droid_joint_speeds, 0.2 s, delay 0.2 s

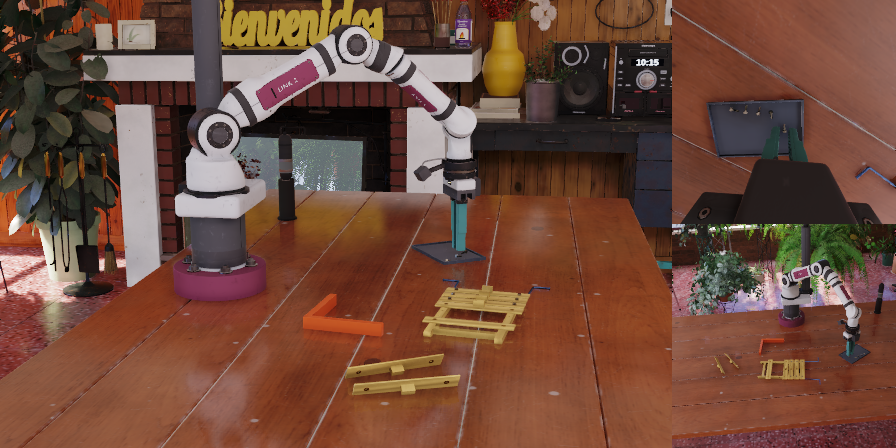R joints -33 55 76 -15 56 -8, 418 270 32, 1 1 -100, 44 -90 -1, 12. Camera 556 -1611 514, -20 95 -23, 98 20 -1

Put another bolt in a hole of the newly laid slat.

[0.00, -0.17, 0.47, 0.15, -0.66, -0.10, 0.85]
